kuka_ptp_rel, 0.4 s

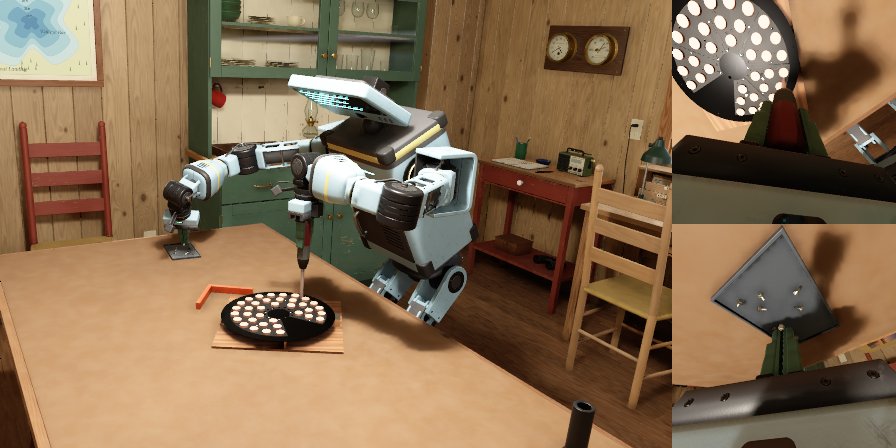R joints 106 44 -94 69 -108 98 -32, 552 -437 40, -23 -38 -90, 85 -52 0, 2. L joints 118 37 -82 119 -87 96 22, 421 129 196, 1 0 -100, -87 -50 -1, 32. Torso joints 391. Base. Camera 1226 1461 719, -54 -79 -29, -84 55 6

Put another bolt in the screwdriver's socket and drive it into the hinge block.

R: PTP_REL {A1 0.00, A2 -0.02, A3 0.00, A4 -0.05, A5 0.00, A6 -0.01, A7 -0.03}
R: GRIP(0.0)
L: PTP_REL {A1 -0.10, A2 -0.11, A3 -0.08, A4 -0.07, A5 -0.14, A6 -0.07, A7 0.03}
L: GRIP(0.0)
